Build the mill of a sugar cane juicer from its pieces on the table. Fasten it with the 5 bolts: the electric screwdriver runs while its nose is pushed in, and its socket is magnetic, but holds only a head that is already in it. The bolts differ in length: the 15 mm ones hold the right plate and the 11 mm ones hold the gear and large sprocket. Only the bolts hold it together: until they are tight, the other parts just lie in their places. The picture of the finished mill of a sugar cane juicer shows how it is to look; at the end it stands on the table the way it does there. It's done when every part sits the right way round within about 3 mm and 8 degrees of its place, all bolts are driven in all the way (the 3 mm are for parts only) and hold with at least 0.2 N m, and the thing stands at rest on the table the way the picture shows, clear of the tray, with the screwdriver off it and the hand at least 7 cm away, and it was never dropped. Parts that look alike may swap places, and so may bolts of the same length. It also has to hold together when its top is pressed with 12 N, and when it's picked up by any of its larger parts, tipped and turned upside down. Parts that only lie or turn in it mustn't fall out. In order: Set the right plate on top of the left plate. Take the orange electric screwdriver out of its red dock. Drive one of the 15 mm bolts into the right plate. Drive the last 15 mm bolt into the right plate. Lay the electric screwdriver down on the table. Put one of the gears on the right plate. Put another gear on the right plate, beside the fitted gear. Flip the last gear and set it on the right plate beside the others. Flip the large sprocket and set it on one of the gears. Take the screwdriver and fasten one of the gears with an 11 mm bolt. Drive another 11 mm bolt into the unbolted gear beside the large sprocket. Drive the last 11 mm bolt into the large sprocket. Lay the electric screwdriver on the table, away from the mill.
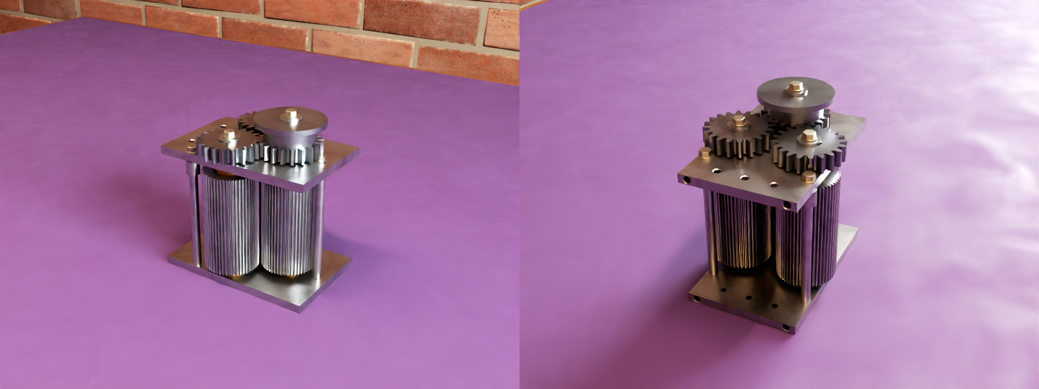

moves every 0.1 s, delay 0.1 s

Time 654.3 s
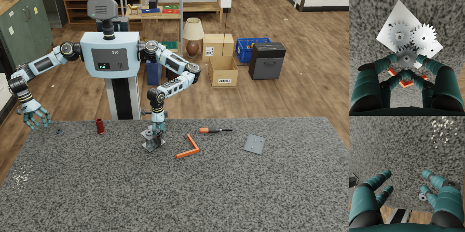C540 R329742521529593476406532510059t519462631i519538631m481538631r481462631e284716598 L476764530505600500510500600036t518525630i519473631m481494630r481504630e518713592

L501504501i501539481
L501505501i501539481
L500500501i501539481
Lt501477492i501539481
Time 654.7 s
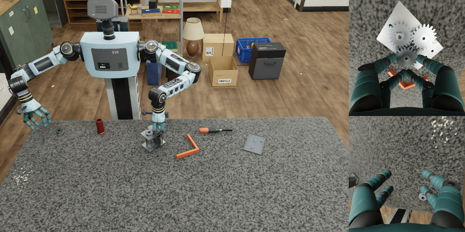C540 R329742521529593476406532510059t519462631i519538631m481538631r481462631e284716598 L476765530503600499509500600036t518525630i519473631m481494630r481504630e519713593

Li501539481
Li501539481
L500500501i501539481
Li501539481
Li501539481
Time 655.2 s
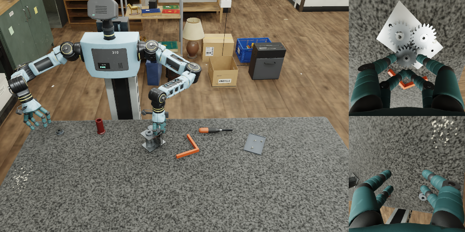C540 R329742521529593476406532510059t519462631i519538631m481538631r481462631e284716598 L476764530503600500509500600036t519525630i519473631m481494630r481504630e519713593

Li501539481
Li501539481
Li501539481
Li501539481
Li501539481
Li501539481
Li502539481
Li502539481
Li502539481
Li502539481
Li502539481
Li502539481
Li502539481
Li502539481
Li502539481
Li502539481
Li502539481
Li502539481
Li502539481
Li502539481
Li502539481
Li502539481
Li502539481
Li502539481
Li502539481
Li502539481
Li503539481
Li503539481
Lt499477492i503539481
Li503539481
Li503539481
Li503539481
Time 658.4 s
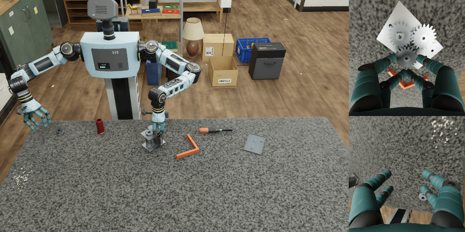C540 R329742521529593476406532510059t519462631i519538631m481538631r481462631e284716598 L476764530503600500509500600036t518525630i519473631m481494630r481504630e519713593

Li503539481
Lt501477492i503539481
Li503539481
Li503539481
Li502539481
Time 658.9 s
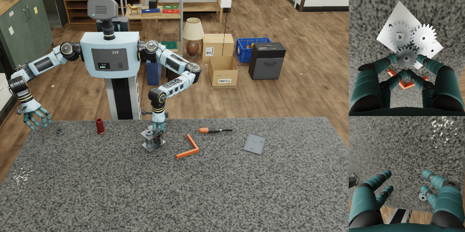C540 R329742521529593476406532510059t519462631i519538631m481538631r481462631e284716598 L476764530503600500509500600036t518525630i519473631m481494630r481504630e519713593

Li503539481
Li503539481
Li503539481
Li503539481
Li503539481
Li503539481
Li503539481
Li503539481
Li503539481
L500499501i503539481
L500498501i503539481
L500497501i503539481
L500497501i503539481
L500497501i503539481
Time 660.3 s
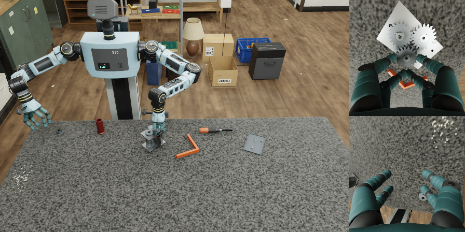C540 R329742521529593476406532510059t519462631i519538631m481538631r481462631e284716598 L476764530503600500510500600036t519525630i519473631m481494630r481504630e519713593

L500497501i503539481
Li503539481
Li503539481
Li503539481
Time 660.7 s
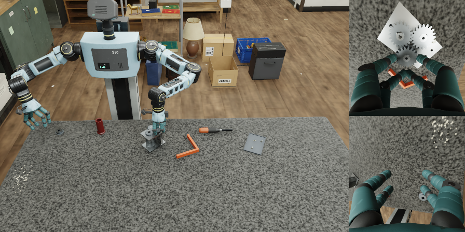C540 R329742521529593476406532510059t519462631i519538631m481538631r481462631e284716598 L476763530503600500510500600036t519525630i519473631m481494630r481504630e519713593

Li503539481
Li503539481
Li503539481
Li503539481
Li503539481
Li503539481
Li503539481
Li503539481
Li503539481
Li503539481
Li503539481
Li503539481
Li503539481
Li503539481
Li503539481
Li503539481
Li503539481
Li503539481
Li504539481
Li504539481
Li504539481
Li504539481
Li504539481
Li504539481
Li504539481
Li504539481
Li504539481
Li504539481
Li504539481
Li504539481
Li504539481
Li504539481
Li504539481
Li504539481
Li504539481
Li504539481
Li504539481
Li504539481
Li504539481
Li504539481
Li504539481
Li504539480
Li504539480
Li504539481
Li504539481
Li504539481
L502499501i504539480
Li504539480
L503500501i504539480
L503500501i504539480
Li505539480
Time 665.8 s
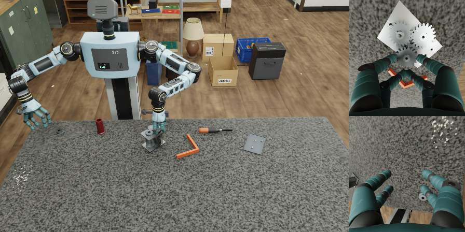C540 R329742521529593476406532510059t519462631i519538631m481538631r481462631e284716598 L477763530503600500509500600036t519525630i519473631m481494630r481504630e519713593

Li505539481
Li505539481
Li505539480
Li505539480
Li505539480
Li505539480
Li505539480
Li505539480
Li505539480
Li505539480
Li505539480
Li505539480
Li505539480
Li505539480
Li505539480
Li505539480
Li505539480
Li505539480
Li505539480
Li505539480
Li505539480
Li505539480
Li505539480
Li505539480
Li505539480
Li505539480
Lt499477492i505539480
Li505539480
Li505539480
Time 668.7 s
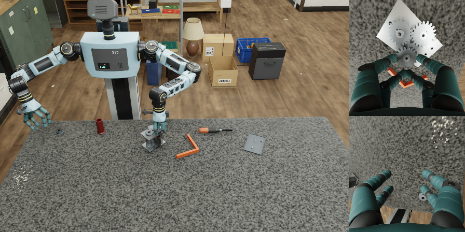C540 R329742521529593476406532510059t519462631i519538631m481538631r481462631e284716598 L477764530503600500509500600036t518526630i519473631m481494630r481504630e519713594

Li505539480
Li505539480
Lt501477492i505539480
Li505539480
Li505539480
